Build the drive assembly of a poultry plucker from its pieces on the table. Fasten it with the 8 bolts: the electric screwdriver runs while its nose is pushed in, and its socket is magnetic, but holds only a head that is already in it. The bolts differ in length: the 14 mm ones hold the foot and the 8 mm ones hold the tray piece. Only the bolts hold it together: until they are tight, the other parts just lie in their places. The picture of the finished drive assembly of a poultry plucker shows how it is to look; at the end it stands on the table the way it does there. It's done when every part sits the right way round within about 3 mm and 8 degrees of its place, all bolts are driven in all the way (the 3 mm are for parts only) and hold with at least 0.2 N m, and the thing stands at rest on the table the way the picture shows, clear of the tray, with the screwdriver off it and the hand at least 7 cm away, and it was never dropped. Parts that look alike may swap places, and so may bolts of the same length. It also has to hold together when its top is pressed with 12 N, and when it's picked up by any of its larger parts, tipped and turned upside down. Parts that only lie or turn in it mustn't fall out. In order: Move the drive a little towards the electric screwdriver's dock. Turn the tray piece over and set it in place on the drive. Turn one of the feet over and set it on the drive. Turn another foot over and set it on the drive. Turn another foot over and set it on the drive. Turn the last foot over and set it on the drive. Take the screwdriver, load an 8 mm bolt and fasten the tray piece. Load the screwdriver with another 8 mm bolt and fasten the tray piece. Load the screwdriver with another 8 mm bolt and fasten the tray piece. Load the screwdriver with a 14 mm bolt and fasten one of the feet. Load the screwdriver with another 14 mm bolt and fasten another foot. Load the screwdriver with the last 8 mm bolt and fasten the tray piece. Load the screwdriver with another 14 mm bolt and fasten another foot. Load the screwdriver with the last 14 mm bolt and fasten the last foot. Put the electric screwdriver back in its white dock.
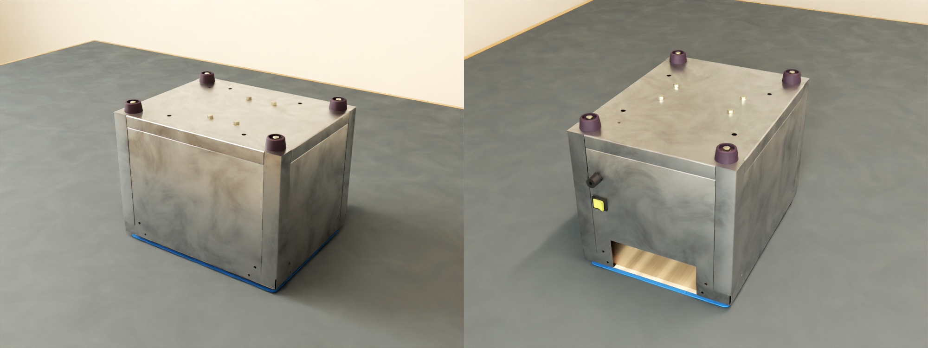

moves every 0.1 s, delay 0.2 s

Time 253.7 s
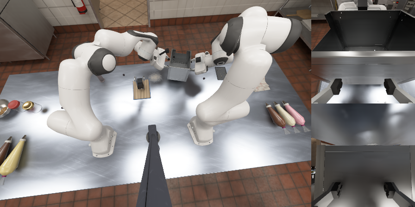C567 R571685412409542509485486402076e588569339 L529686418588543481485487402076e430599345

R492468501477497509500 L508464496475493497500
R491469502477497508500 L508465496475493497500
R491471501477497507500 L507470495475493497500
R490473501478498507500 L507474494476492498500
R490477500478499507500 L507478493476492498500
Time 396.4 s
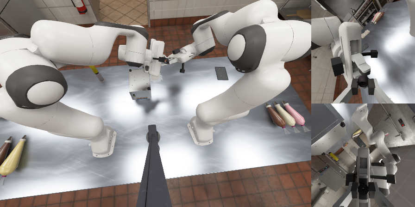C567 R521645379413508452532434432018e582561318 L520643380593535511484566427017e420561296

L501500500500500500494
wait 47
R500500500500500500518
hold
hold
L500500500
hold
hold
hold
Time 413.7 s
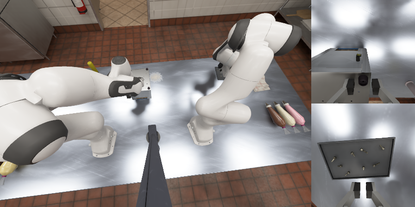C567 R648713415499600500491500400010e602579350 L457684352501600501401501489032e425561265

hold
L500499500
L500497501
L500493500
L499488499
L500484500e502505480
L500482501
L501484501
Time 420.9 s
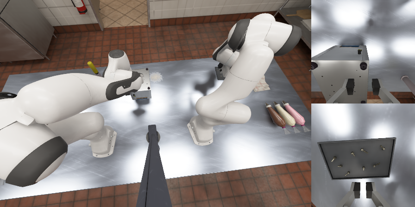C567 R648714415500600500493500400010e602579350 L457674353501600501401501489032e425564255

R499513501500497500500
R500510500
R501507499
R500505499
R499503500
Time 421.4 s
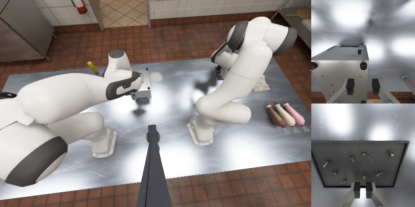C567 R648720415500600500498500400010e604584353 L457674353501600501401501489032e425564255

hold
R500502501
hold
R500502500
R500501500
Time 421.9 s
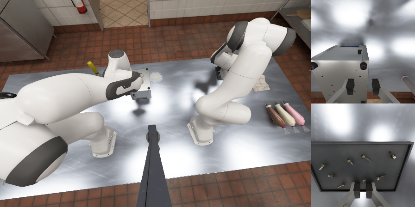C567 R648722415500600500498500400010e605584354 L457674353501600501401501489032e425564255

R500502500
hold
hold
hold
R500502499
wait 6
R500501500
hold
R500500500
R500500499
R500499499
hold
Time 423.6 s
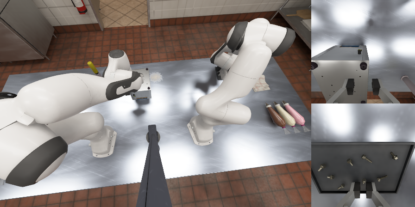C567 R648722415500600500498500400010e605584354 L457674353501600501401501489032e425564255

R500499500
R500500500500500500497
hold
hold
hold
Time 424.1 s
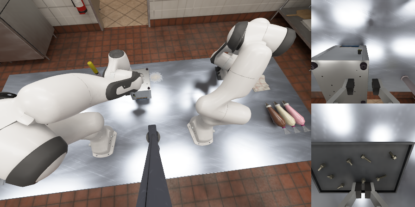C567 R648722415500600500498500400004e605584354 L457674353501600501401501489032e425564255

hold
hold
hold
hold
hold
hold
R500501500
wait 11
R500501499500500500495
hold
hold
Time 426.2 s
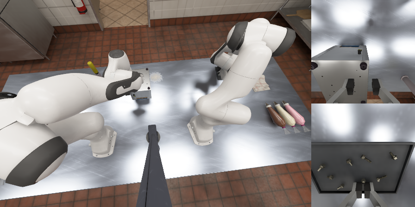C567 R648722415500600500498500400004e605584354 L457674353501600501401501489032e425564255

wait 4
R500500501
hold
R500498500
R500496499
R500491500
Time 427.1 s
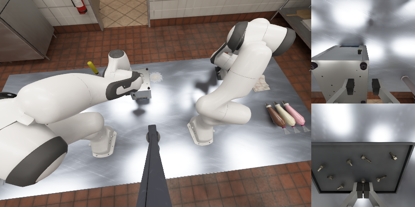C567 R648722415500600500498500400002e605584354 L457674353501600501401501489032e425564255

R499488500e493493495
R500484501
R501485501
R502487501
R500492500
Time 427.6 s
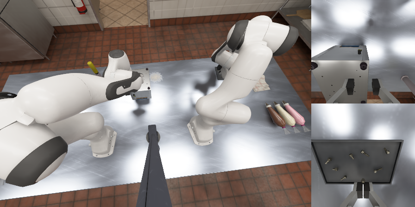C567 R648716415500600500498500400002e603581352 L457674353501600501401501489032e425564255

hold
R500499500
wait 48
L499500500500500500524
L497499501500498500500
L493498503500495499500
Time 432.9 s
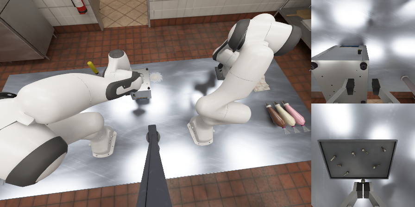C567 R648714415500600500498500400002e602579350 L457674353501600501401501489032e425564255

L486497508501491497500
L479495512501486496500
L471493518501480495500
L465493524501476494500e505499509
L461493526500473493500
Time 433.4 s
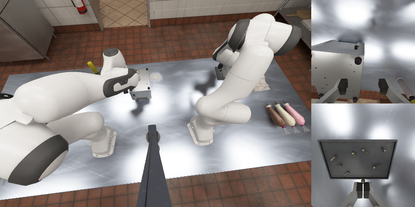C567 R648714415500600500498500400002e602579350 L451672356504600502403504476056e425564254

L460491526499472492500
L459490526499471491500
L458489525499471491500
L458490525498472491500e497495521
L457490525496472491500
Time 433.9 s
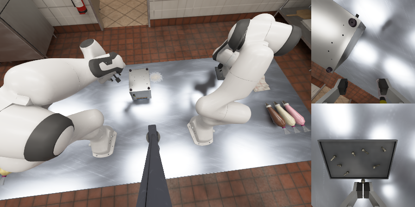C567 R648714415500600500498500400002e602579350 L429667370517598507432517429056e425562263

L457490526496472491500
L458491526495473491500
L460490527495473490500
L460488528494473489500
L461489528493474490500
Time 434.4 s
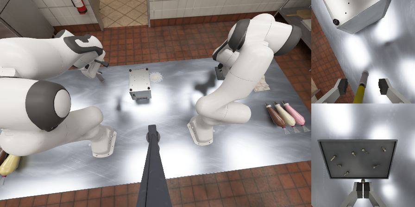C567 R648714415500600500498500400002e602579350 L408662382528595511474519405056e421559275

L461493526493475490500
L466497523494478491500
L471501519495482492500
L481506514496488494500
L487509508498492496500
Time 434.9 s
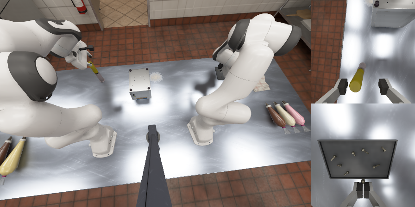C567 R648714415500600500498500400002e602579350 L387658397540590516527505404056e405559292

L494509504
L498507502500499500500
hold
hold
hold
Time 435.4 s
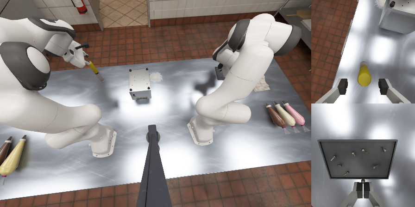C567 R648714415500600500498500400002e602579350 L382662401543589517537500407056e401560296

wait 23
L500501500
L500503499
L501507499
L501512498
L501517497499500501500
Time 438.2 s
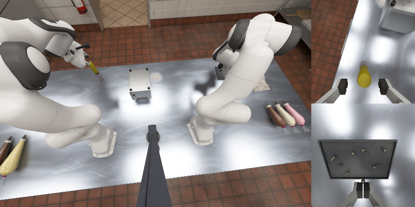C567 R648714415500600500498500400002e602579350 L382662400543589517536500407056e401560296

L500519498
L501519499
L501516499
L501511500500500500460
L499507500500500500460
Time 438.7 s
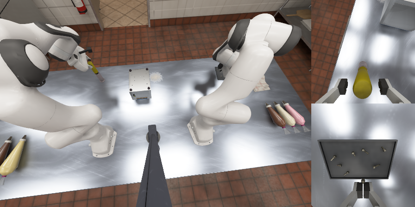C567 R648714415500600500498500400002e602579350 L382671400542589516536500407056e398561299

L499504501500500500460
L499502500500500500460
L500500500500500500464
hold
hold
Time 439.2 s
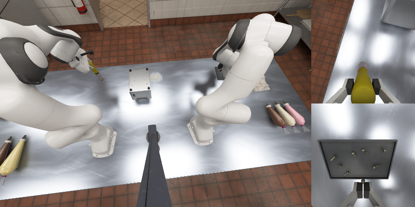C567 R648714415500600500498500400002e602579350 L382674400542589516536500407033e396562301

hold
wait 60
R498499500500501501500 L500498500
R494498500500504502500 L500496500
R487496500500509503500 L501489500
R478495499499514505500 L501481500
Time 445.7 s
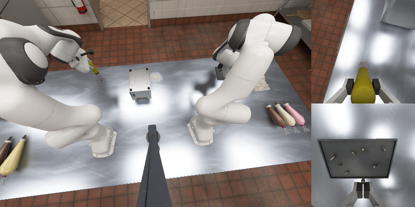C567 R647713415499600500497500400002e602579350 L382674400542589517536500407032e397562301

R470492498499519508500 L500470501
R465488497499525511500 L500460502
R461485497497528512500 L501453502
R459486498496529513500 L504451502
R457487497495529514500 L510454503501499500500
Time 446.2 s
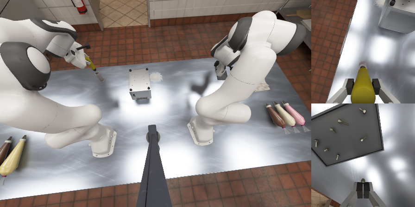C567 R633709414486599502462496407002e599575346 L383660400542589516536500407032e401560296

R457487496494530514500 L518460504500498500500
R457487496492529514500 L528469505500497500500e520499487
R457488496491528514500 L537478505500496500500
R457488495489528514500 L544484506500495501500
R458485495488527515500 L547490507500494501500
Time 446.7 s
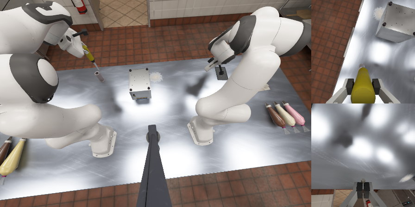C567 R608702412462592505421470447002e593569337 L395639402541589518541500409032e413558285

R459485495487526515500 L550492509501495500500
R459484497486526515500 L550492509501495500500
R458486497485525515500 L549490509500495500500
R458486498484524515500 L550489510500495500500
R458487497483523515500 L549489511501494500500e508501500
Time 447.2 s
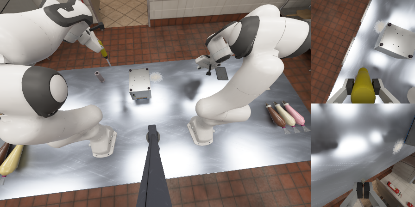C567 R588694410444582508417444495002e591566332 L418635406538590522550500413032e418559281

R458486497482523515500 L549490511501494500500
R457486496481522516500 L547490511501495500500
R456487495480520516500 L547492509500495500500
R456488495479519516500 L548491508500495500500
R456489495478518516500 L549489507501495500500
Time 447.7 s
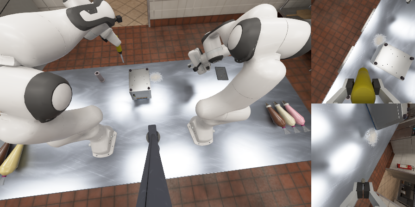C567 R565687408427567511445432548002e587564327 L444630412536590526559500419032e421559282

R458488495477517516500 L549488506501494500500e503501508
R458486495477516516500 L549490505501494499500
R458485496476515516500 L550491503501495499500
R458486497475514516500 L551490502501495499500
R459486497475512516500 L553489499501495500500
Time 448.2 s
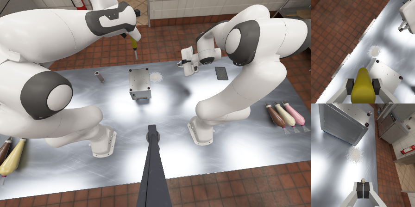C567 R542680406414549513485451586002e584563325 L470625415533590530567501426032e421560287

R460486497477511515500 L551489496501494499500
R464487498481509513500 L550491493501495499500
R469490500485506511500 L549494492500496499500
R476493502490504507500 L544497492500496498500
R482496502494502504500 L538499491500496498500
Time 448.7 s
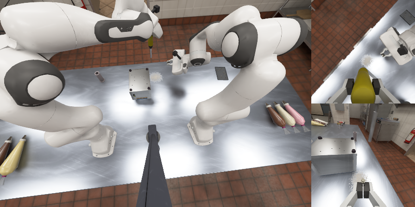C567 R522673405406531514512491599002e580563325 L497620413529589535575502433032e416561297

R488498502 L529500492
R493500501 L519503494500499500500
R496500500 L510503497
L505503498
L501501499
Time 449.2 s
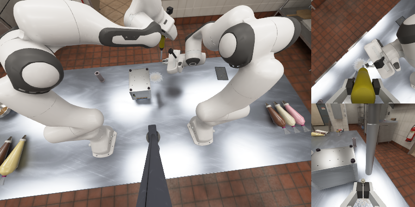C567 R514672405405527515515500599002e578564327 L513621409529589536578500437032e414564308

hold
hold
hold
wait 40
R499501502
R498502504
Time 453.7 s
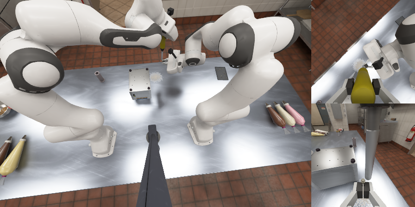C567 R514672405405527515515500599002e578564327 L514621408529589536578500437032e414564308

R498503504
R498502505
R498501504
R499497502
R500496501
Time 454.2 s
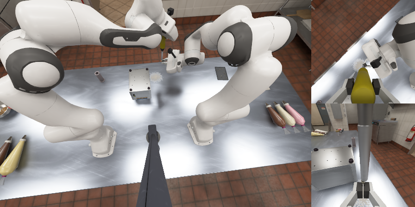C567 R513673408405527514515500599002e578565330 L514621408529589536578500437032e414564308

R500495501
R500495500
R500494500
R500494501
R499495501
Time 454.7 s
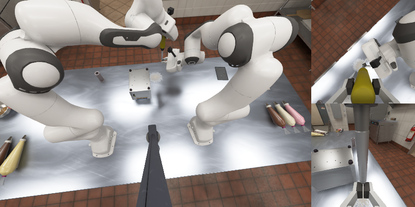C567 R513671408405527515515500599002e578564328 L514620408529589536578500437032e414564308

R499495501
hold
R500498501
R500500501
R500501500
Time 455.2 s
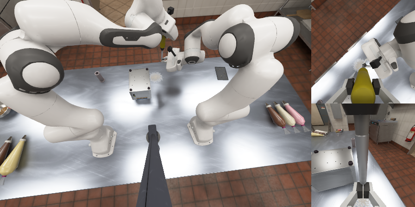C567 R513670408405527515515500599001e578564327 L514620408529589537578501437032e414564308

R500502500
hold
hold
hold
hold
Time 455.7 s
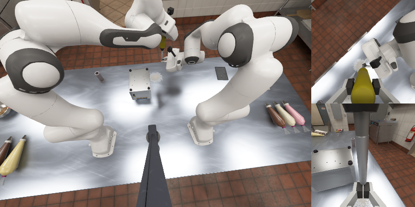C567 R513671408405527515515499599002e578564328 L514621408529588537578501437032e414564308

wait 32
R500500500
hold
hold
R500500499500500500515
R500501499500500500510
hold
R502501499
R504501499
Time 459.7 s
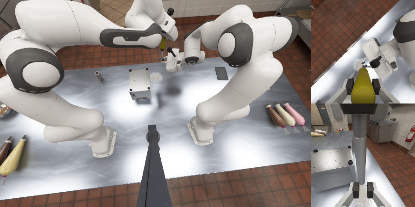C567 R513671408405527515515499599012e578564328 L514621408529589536578500437032e414564308

R509502499 L500497501
R514502499502500499500 L499496500
R521502500505498497500 L498495495
R527503500509496495503 L495494489
R534506502515494491500 L489493482500501500500
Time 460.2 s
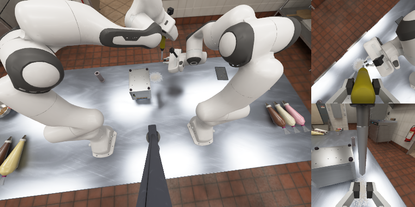C567 R517672407405528515515497599012e579564328 L514621408529589536578500437032e414564308

R538508503519492488500 L483497476500502501500
R541509505523490486495 L476503471500504502500
R543512506525488485500 L467507469500504502500
R543512505526486484500 L460505472500504500500
R543513504526485483505 L458505476500505501500
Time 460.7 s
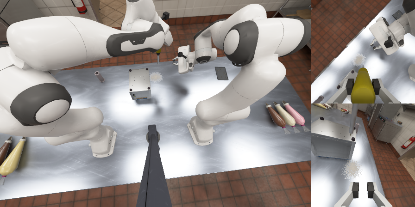C567 R536676409410541513497463593015e582563326 L505620397530589534575500433032e424560285

R543511504525484483500 L456507484499506501500
R544511505524483483500 L454509491499506501500
R546511505523481484500 L453510494498506501500
R547512504522480484500 L455509492499507501500
R547512504521479484500 L460510492499506501500
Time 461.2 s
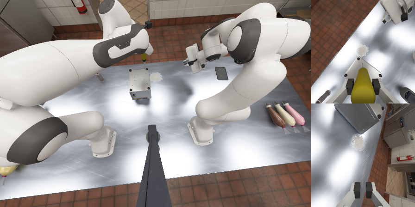C567 R562682411423562511452431555010e587563327 L479625387534589531566501425032e423562261

R544511504520478484500 L468512491499505501500
R544512504519477485500 L478513492499503501500
R544512504518477485500 L486512493499502501500
R545514503517476485500 L493509495
R544512504516475485500 L497506498
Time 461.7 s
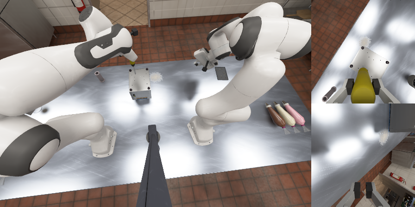C567 R584688413437577509423436507010e590564329 L465630383536589528560501420032e420562256

R543513503514474485500
R543513503514473485500
R544514504512472486500
R546513505511471486500
R547512505510471486500
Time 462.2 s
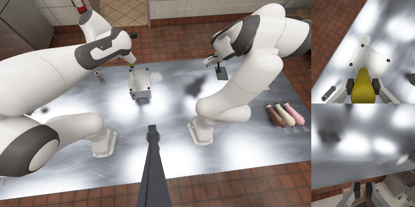C567 R608695414456589506420464451010e594567334 L464633382535590527560501420032e419562256

R547510505509471486500
R547510504507470486500
R547511503506470487500
R546512503504470487500
R545513503503470487500
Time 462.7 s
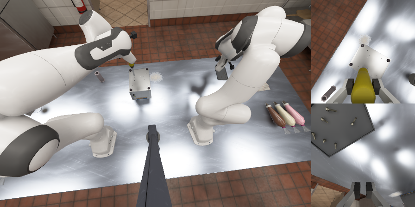C567 R636702417479598502460493409010e600573342 L464633382535590527560501420032e419562256

R539514504502473488500e507514516
R533517504502478490500
R523516504501483493500
R517513502500489495500
R509510502500495497500
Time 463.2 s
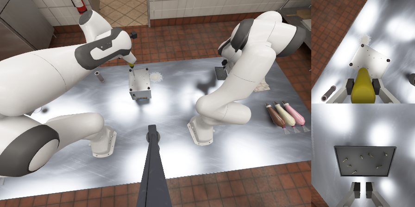C567 R655709418497600499505499400010e605580350 L464633382535590527560501420032e419562256

R503508501
R500505500501500500500
hold
hold
hold
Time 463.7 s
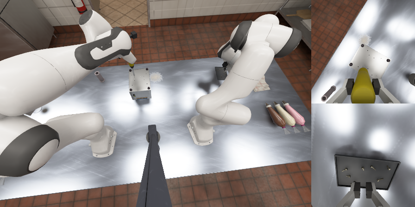C567 R658713419499600500511500401010e607582352 L464633382535590527560501420032e419562256

hold
hold
hold
hold
hold
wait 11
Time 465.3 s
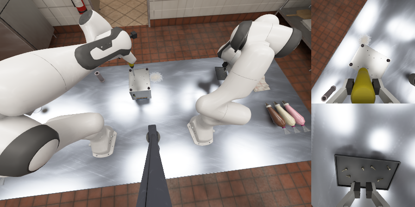C567 R658713419499600500510500401010e607582351 L464633382535590527560501420032e419562256

hold
hold
hold
hold
hold
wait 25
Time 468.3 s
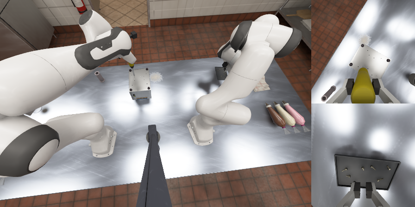C567 R658713419499600500510500401010e607582351 L464633382535590527560501420032e419562256

hold
hold
hold
hold
hold
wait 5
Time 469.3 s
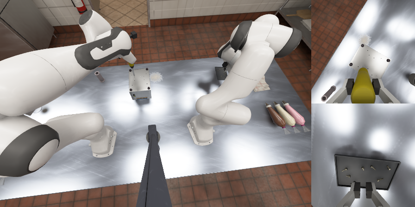C567 R658713419499600500510500401010e607582351 L464633382535590527560501420032e419562256

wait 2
L500500500
R499502500500498500500 L500501500
R499504500500496500500 L499502500
R499508499500493500500 L499503499
R500511499500490500500 L498504499
R500513499500491500500 L499504499
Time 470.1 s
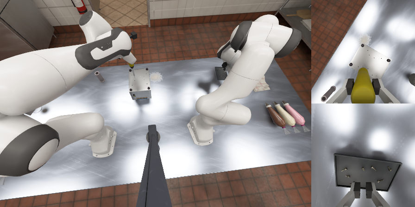C567 R657714419499600500515500401010e607583352 L463634382535590527560501420032e419562256

R500512500500494500500 L499504500
R499511501 L500503499
R500510500 L500502499
R500507500 L500501499
R500505500 L499501500
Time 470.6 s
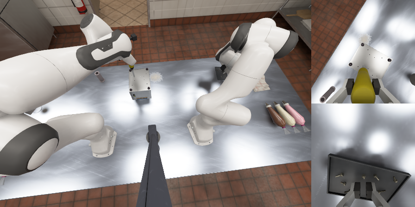C567 R657720419499600499526500403010e609586354 L463636382535590527560501420032e419562257

L499502500
R499501500
L500501500
hold
hold
